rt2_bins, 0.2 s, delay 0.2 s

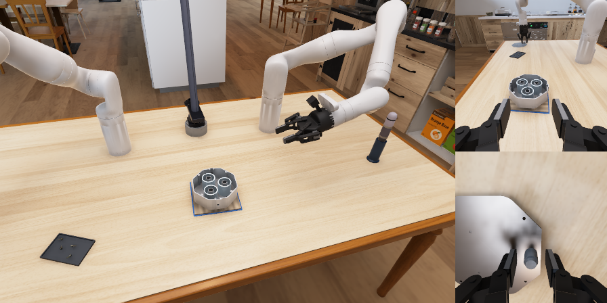R 461 -726 797, -3 -1 -100, -93 -37 3, 36. L 399 219 966, 0 -97 -26, -100 0 -1, 52. Camera 1028 -170 1438, -76 24 -61, 28 96 2

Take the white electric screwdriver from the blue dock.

0 128 128 128 128 128 128 254 128 128 128 128 128 128 99
